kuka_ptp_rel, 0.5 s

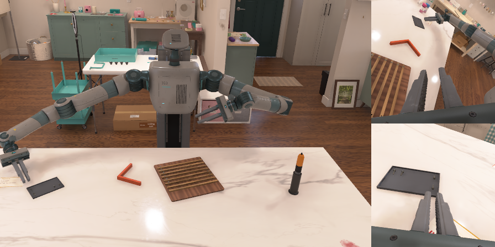R joints 55 65 -61 25 -29 77 -99, 637 -727 792, 69 56 -46, 62 -78 0, 11. L joints 63 65 -49 129 -55 53 9, 449 119 1028, -1 -91 -42, -70 -29 65, 24. Torso joints 587. Base. Camera 1974 -41 1775, -89 5 -45, 5 100 3

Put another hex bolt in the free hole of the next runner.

R: PTP_REL {A1 -0.24, A2 0.12, A3 0.02, A4 2.71, A5 -0.10, A6 -2.28, A7 1.16}
